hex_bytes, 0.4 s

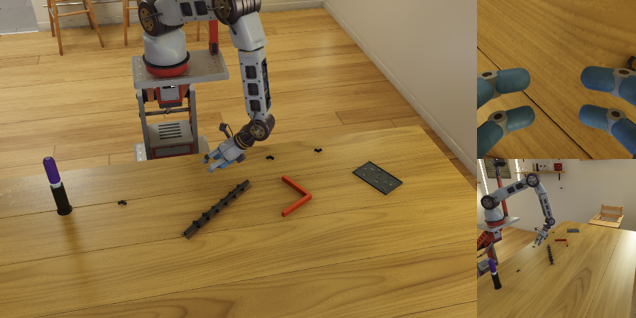R -83 1061 1226, -64 76 13, 57 35 75, 39, tips 18 -28 131, 18 27 131, -18 27 130, -18 -28 130. Base. Camera 1125, 0 64 76, 100 -1 0

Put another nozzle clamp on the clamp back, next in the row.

91D9CD80FA9DA3E266B19800800800800800800800800800800800800800800800
